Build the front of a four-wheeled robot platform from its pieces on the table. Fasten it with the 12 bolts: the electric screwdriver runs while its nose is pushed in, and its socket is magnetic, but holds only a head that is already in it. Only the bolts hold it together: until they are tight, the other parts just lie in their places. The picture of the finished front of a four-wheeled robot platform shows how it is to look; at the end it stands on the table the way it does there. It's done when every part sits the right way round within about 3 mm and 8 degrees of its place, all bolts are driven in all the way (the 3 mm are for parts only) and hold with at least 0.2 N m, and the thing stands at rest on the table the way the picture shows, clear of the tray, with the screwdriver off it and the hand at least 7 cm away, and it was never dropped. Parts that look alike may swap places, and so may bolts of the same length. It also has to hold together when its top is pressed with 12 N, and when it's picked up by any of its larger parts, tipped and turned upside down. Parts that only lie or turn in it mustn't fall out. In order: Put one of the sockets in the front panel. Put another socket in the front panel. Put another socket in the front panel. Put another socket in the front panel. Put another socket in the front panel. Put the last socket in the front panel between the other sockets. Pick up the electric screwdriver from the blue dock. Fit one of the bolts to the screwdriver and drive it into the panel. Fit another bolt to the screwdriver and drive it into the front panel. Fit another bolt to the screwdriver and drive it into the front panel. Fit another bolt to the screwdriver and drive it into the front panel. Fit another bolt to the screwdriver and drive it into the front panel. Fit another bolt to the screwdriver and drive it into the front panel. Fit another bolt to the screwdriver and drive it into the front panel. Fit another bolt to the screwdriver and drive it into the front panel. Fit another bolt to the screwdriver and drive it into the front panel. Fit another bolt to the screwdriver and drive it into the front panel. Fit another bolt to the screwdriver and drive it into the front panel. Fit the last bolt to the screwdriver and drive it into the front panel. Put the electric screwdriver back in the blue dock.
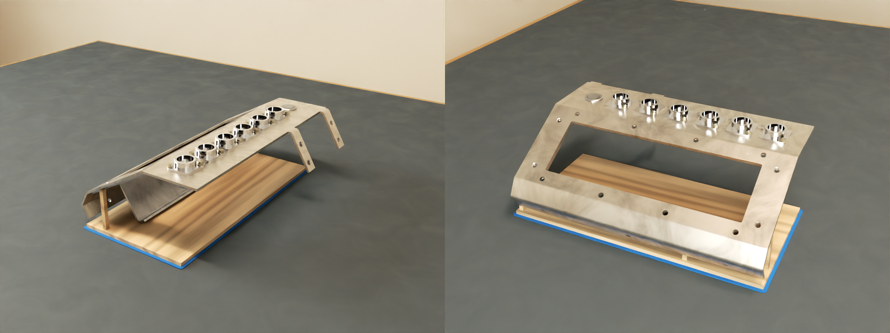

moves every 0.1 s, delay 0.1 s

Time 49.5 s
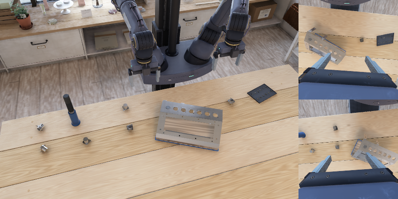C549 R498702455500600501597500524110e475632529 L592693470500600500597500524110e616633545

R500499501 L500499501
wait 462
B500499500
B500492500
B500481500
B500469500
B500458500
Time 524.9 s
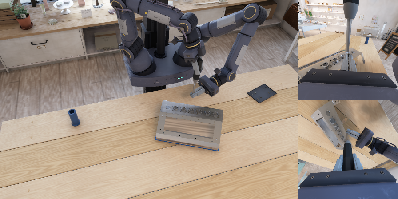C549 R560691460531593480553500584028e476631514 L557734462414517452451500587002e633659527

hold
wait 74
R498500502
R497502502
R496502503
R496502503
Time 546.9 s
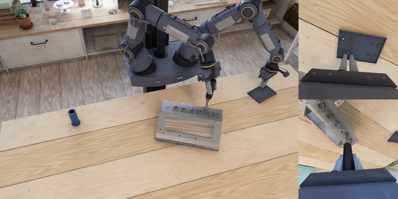C549 R575708445526593474570500571028e496637502 L675768511500600500418500443007e627651530

R499500501
R499500501
R499498501
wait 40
R498499501
R499502501 L499502501500501500500
R499504501 L499504501
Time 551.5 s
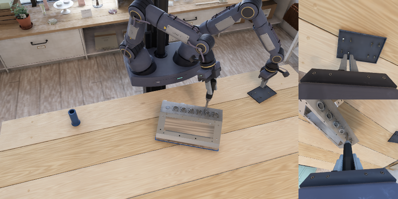C549 R575708445526593474570500571028e496637502 L675768511500600500418500443007e627651530

R499505501 L500504500500501500500
R499505501 L500503500
R499506501 L499503500
R499506501 L498503500
L498502501
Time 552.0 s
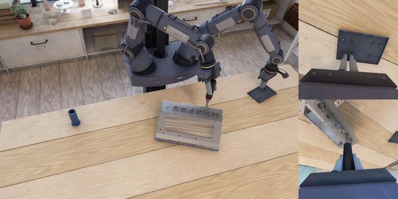C549 R575709445526593474570501571028e496637502 L675771512500600500417500444007e628653529

R499505501 L499501501
L499501501
R499505501
hold
R499505500 L499500500500500500493
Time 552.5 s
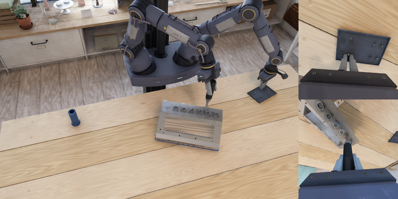C549 R575709445526593474570501571028e496637502 L675772512500600500417500444007e628653529

hold
R499505500
hold
L500500501
R499505501
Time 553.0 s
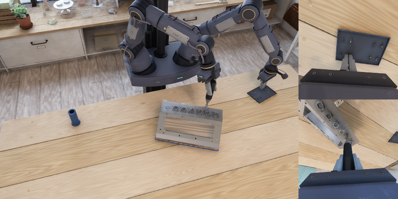C549 R575709445526593474570500571028e496637502 L675772512500600500417500444002e628653529

hold
hold
hold
hold
R499505501
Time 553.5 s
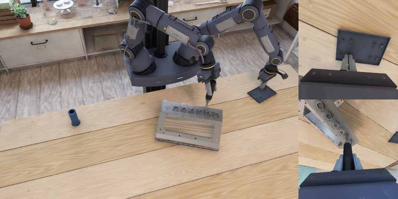C549 R575709445526593474570500571028e496637502 L675772512500600500417500444002e628653529

hold
hold
hold
R498505501
hold
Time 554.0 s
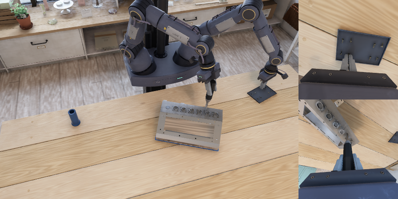C549 R575710445526593474570500571028e496637502 L675772512500600500417500444002e628653529

hold
R499505501
hold
R499506501
hold
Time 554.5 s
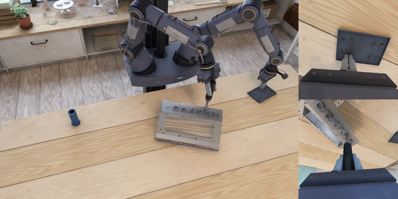C549 R575710445526593474570500571028e496637502 L675772512500600500417500444002e628653529

hold
hold
hold
R499506501
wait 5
R499505501
R499501501
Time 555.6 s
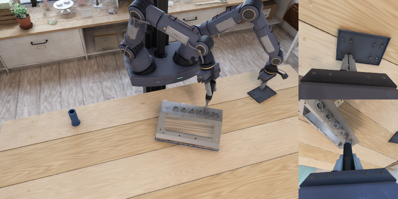C549 R575710445526593474570500571028e496637502 L675772512500600500417500444002e628653529

R499497501
R499493501 L499498500
R498488501 L499495500
R498480501 L499491501
R498479502 L498488501
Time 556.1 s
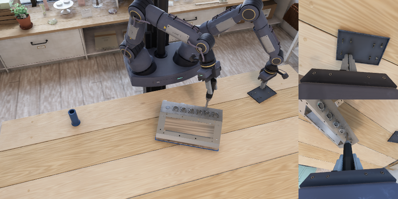C549 R575706445526593474570500571028e496637502 L675771512500600500417500444002e628653529

R498482502 L498488500
R498485502 L499488500
R498490502 L499490501
R499493501 L499493500
L499496500
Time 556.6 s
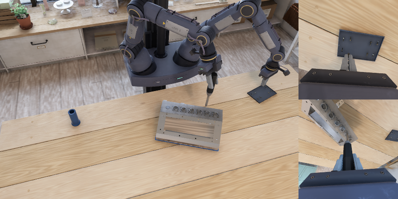C549 R575699445526593474570500571028e494636504 L675766512500600500417500444002e626650531

hold
hold
R498499501
hold
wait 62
R498498501 L499494500
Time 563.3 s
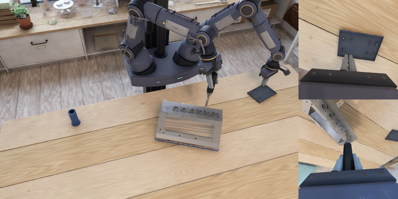C549 R575698445526593474570500571028e495636504 L675765512500600500417500444002e625649531

R498496502 L499486500
R496495503 L492480497499502499500
R495494504 L480477492500506500500
R493494506 L468477487500510501500
R491494507 L460480484499513501500
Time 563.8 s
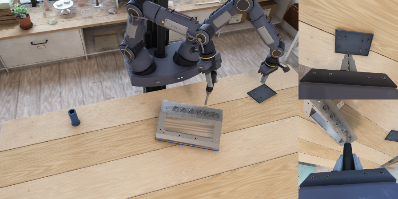C549 R574697446526593474570500571028e493635505 L669756509500600499414500450002e620645534

R489494509 L455484482498516502500
R488494512 L452487481497519504500
R487494512 L452489481496520505500
R487494512 L450490479494522506500
R487494511 L449490480492523508500
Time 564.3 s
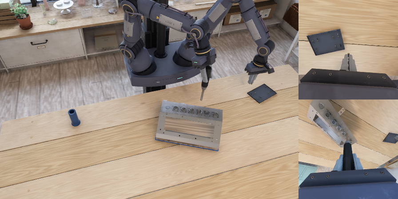C549 R568695452526593474570500571028e488633508 L645749499493600495402492481002e611637542

R488494511 L449490482490524510500
R489495510 L447489481486525512500
R490495509 L447489480483524514500
R492495508 L446488478480525516500
R493496508 L446488477476524517500
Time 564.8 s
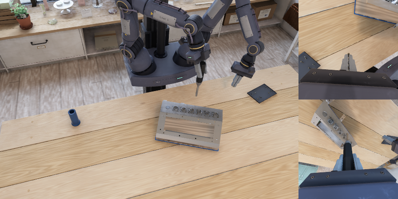C549 R563692457526593474570500571028e482631513 L617744489467593481408474530002e611635549

R493496507 L447488477473522518500
R493497506 L448489478471519518500
R494498505 L447490477469517519500
R496497503 L448492477468514518500
R497497502 L450491477469511517500
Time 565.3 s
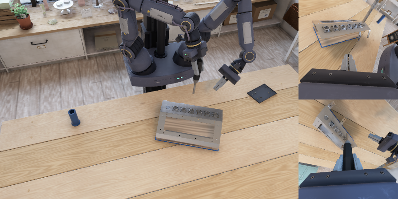C549 R560691460526593474570500571028e478630515 L588739477430560461438475574002e618639545

L453490479472507516500e529530474
L457491481476505514500
L464492483481503511500
L470493485487501508500
R499499501 L475495487493500504500
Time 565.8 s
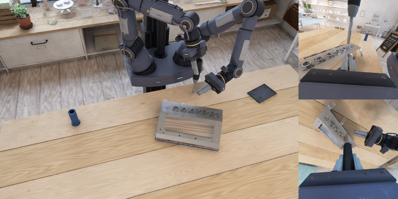C549 R560691460526593474570500571028e478630515 L565735467414520453451497587002e630654531

L481497491
L487498493
L493498496
L497499499
hold
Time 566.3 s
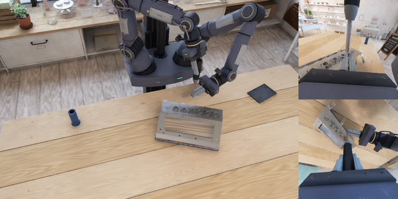C549 R560691460526593474570500571028e478630515 L557734463414517452451499587002e630657526

hold
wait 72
L499499501500499500500
R499499502 L499499501499496500500
R498500503 L500498501499493500500
R498501503 L500499501500492500500
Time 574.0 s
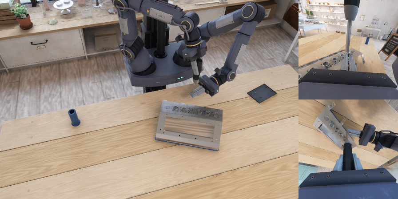C549 R560691460526593474570500571028e478630515 L557734463415517450449499586002e630657526

R498501503 L499499501500492500500
R498500502 L499499501500492500500
R498500502 L499499501500492500500
R498500501 L499500501500495500500
R498501501
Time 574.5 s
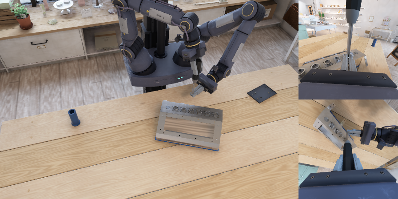C549 R559692461526593474570500571028e477630516 L557733463424516438437499577002e631656527

R498501501
hold
R498500502
hold
R499500502
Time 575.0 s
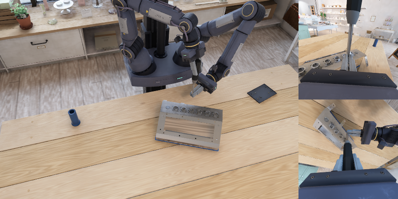C549 R559693461526593474570500571028e476630516 L557734463424517437436499577002e631657527

R499500502
hold
R499501501
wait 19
R500498500
R500497500 L500498500500498501500
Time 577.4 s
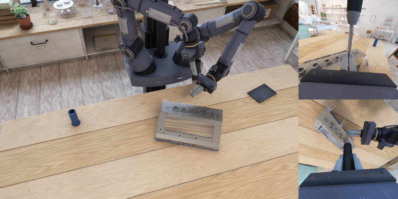C549 R559693461526593474570500571028e476630516 L557734463424517437436499577002e631656527

L500499501500496500500
R499498501 L499499501500494500500
L499499501500494500500
L499500501500495500500
R500499501
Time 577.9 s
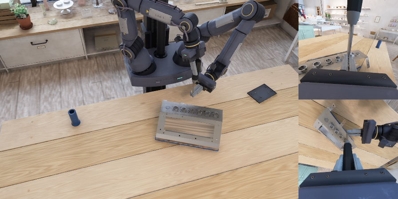C549 R559693461526593474570500571028e477630516 L557733463429516431430499572002e630656527

R499500501
hold
hold
R498500502
hold
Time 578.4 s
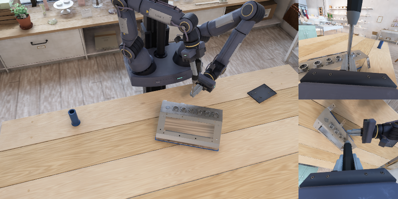C549 R559693461526593474570500571028e477630516 L557734463431517430429499570002e630656527

hold
R500500500
hold
R500501500
hold
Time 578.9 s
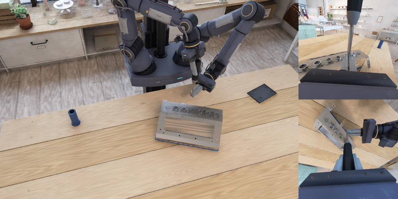C549 R559693461526593474570500571028e477630516 L557734463431517430429499570002e630656527

hold
R499500501
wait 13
R499499501
R499497501
R500497501 L499498501499503500500
L499499501499507500500
L499500501500509500500
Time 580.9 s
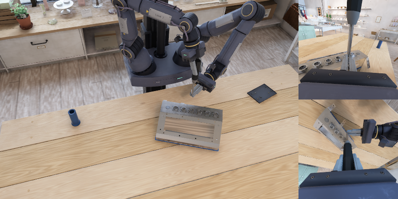C549 R559693461526593474570500571028e477630516 L557733463429516432431499572002e630656527

R500498500 L499500501500508500500
L499500501500508500500
L499500501500508500500e504503500
R499500501 L500500501500505499500
hold
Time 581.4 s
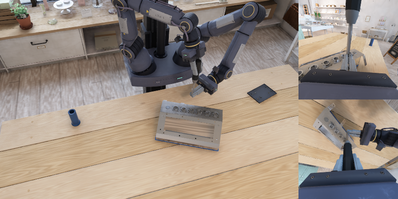C549 R559693461526593474570500571028e477630516 L557734463419516444443499582002e632658527

R498500502 L499499501500500500500
R498500502 L499499501
R498500502
R498500502
R499500502
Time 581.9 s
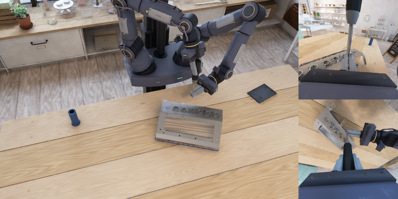C549 R559693461526593474570500571028e476630516 L557734463419517444443499582002e632658527

hold
R500501501
R500501500
hold
hold
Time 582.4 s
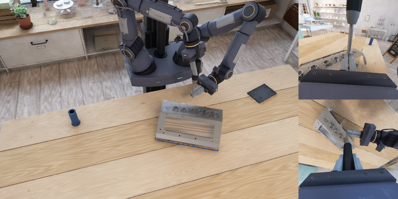C549 R559693461526593474570500571028e477630516 L557734463419517444443499582002e632658527

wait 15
R499499501
hold
hold
R499500502
R498500502
hold
hold
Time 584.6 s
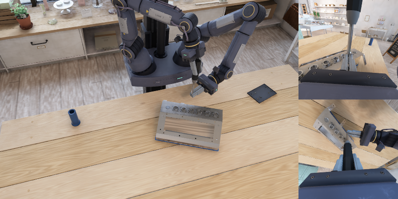C549 R559693461526593474570500571028e476630516 L557734463419516444443499582002e632658527

hold
R500500501
hold
R500500501
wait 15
R499499500
R499497500
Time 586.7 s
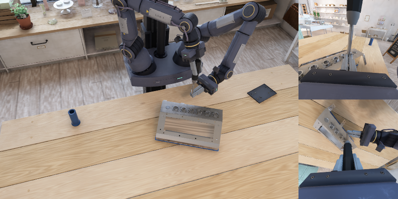C549 R559693461526593474570500571028e477630516 L557734463419517444443499582002e632658527

L499499500500497500500
R500497500 L500500500500493500500
L500500501500491500500
L500499501500490500500
L499499501500490500500
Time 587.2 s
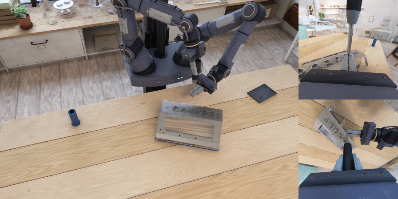C549 R559693461526593474570500571028e477630516 L557734463424516437436499577002e632658527

L499500501500491500500
L499500500500491500500
L499500500500490500500
R499499501 L499499501500493500500
R499500501
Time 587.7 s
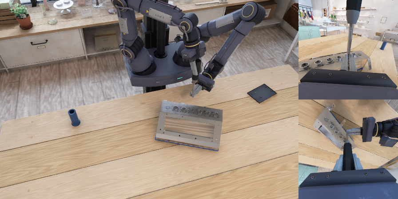C549 R559693461526593474570500571028e477630516 L557734463436516425424499564002e630657525

R499500502
R499500502
R499500503
hold
R498500502
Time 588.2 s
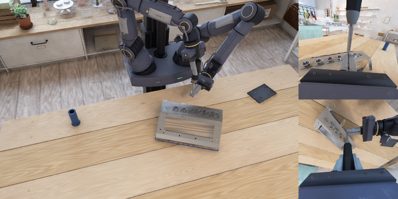C549 R559693461526593474570500571028e477630516 L557734463438516423422499563002e630657525

R499500501
R499501500
hold
hold
hold
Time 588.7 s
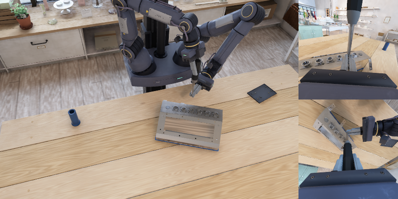C549 R559693461526593474570500571028e476630516 L557734463438517423422499563002e630657525

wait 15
R499500501
R499499501
R499499500
L500499501
R498500500
R498500500
hold
R499500501
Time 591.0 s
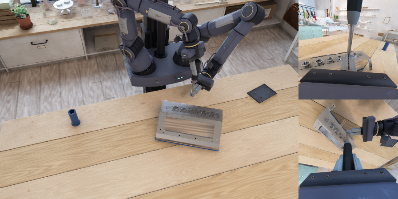C549 R559693461527593474570500571028e476630516 L557734463438516423422499563002e630657525

hold
R500501501
hold
R499500501
hold
R499500501
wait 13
R499499501
R499497501 L499498501499501500500
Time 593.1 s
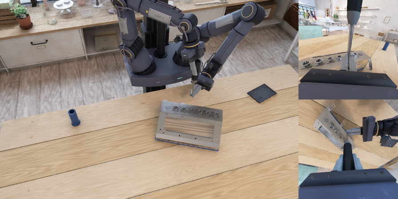C549 R559693461526593474570500571028e476630516 L557734463438516423422499563002e630657525

R500497501 L499498501499506500500
R500498500 L500499501500510500500
L500500501500512500500
L499500501500513500500
L499500501500513500500
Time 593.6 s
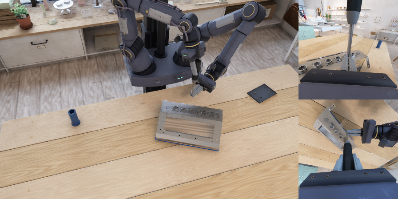C549 R559693461526593474570500571028e477630516 L557734463427516433432499574002e632658527

L499499501500512499500
L499499500500513499500
L500499500500512500500
R500500501 L500500501500507500500
hold
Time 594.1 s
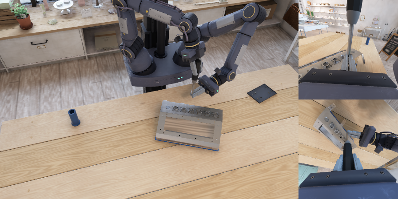C549 R559693461526593474570500571028e477630516 L557734462414516451451499587002e632659527

R499500502
R498499502
R498499503
hold
R499499502
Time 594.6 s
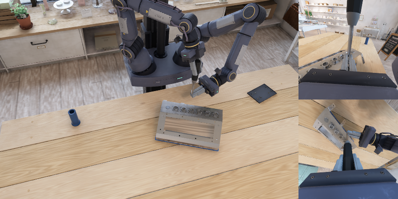C549 R559694461526593474570500571028e476630516 L557734463414516452451500587002e632659526

hold
R499499501
R499499500
hold
R499499501
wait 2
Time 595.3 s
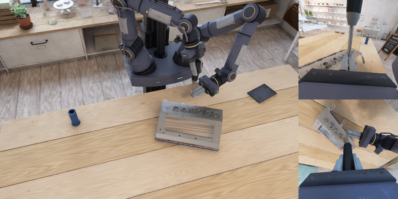C549 R559694461526593474570500571028e476630516 L557734463414516452451500587002e632659526

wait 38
L499500500500500500514
L499500500500500500507
hold
hold
hold
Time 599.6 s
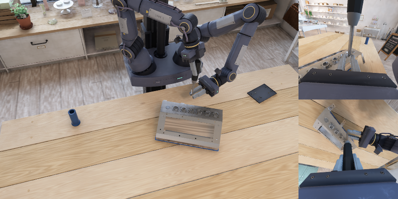C549 R559694461526593474570500571028e476630516 L557734462414516452451499587016e632659526

hold
hold
hold
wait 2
L502499503
R499498501 L509499506
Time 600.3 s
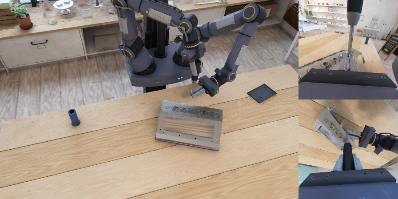C549 R559694461526593474570500571028e476630516 L557734463414516452451499587007e632659526

R499497500 L518501510502500500500
R500496499 L529503513505499502500
R501497497 L538505516509498505500
R503499493 L545508517514498507500
R505500489 L550510518519497507500
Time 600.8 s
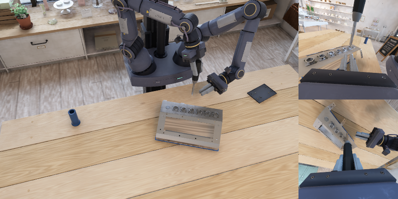C549 R559693460526593474570500571028e477630515 L572736469414517452450488586007e634657532

R507502485500501500500 L552510518523495507500
R509503483 L553510518527493506500
R510504482499502500500 L551512516530492503500
R510504481499503499500 L551512516532491500500
R510504481 L552512516535488497500
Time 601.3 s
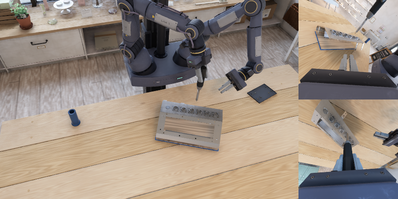C549 R564695450525593473572500569028e484632510 L601742477418533454443447562007e635654539

R509505483500501500500 L554512516536485494500
R508507485500501500500 L556512516537482489500
R506508486 L558513517539479485500
R504509489500501500500 L558514517537476481500
R502509493 L558516516535475477500
